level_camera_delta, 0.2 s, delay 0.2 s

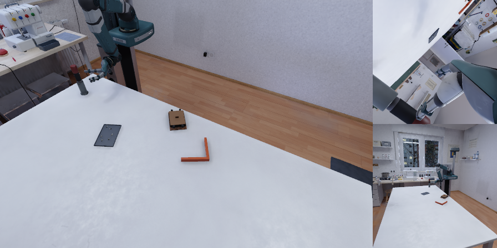R -560 639 1022, -82 0 -57, 57 0 -82, 96, tips 15 -12 123, 21 104 125, 4 106 126. Base. Camera 780, 1 71 70, 100 -2 0

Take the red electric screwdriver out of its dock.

R501500500t500500500i500502499m500500500 B493500500
